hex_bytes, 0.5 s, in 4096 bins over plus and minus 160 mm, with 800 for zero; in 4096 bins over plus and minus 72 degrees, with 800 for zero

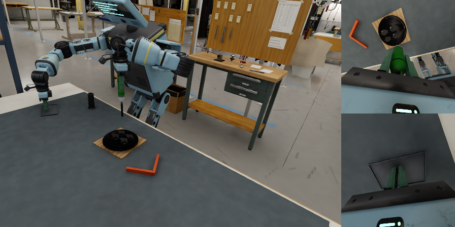R -738 685 1229, 0 100 0, -43 0 90, 6. L -209 395 996, 1 100 0, -38 0 92, 33. Base. Camera 1466, 4 47 88, 100 -10 0

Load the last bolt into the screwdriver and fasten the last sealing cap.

7C67F683C800800800CB6800800800800800800FFF800800800
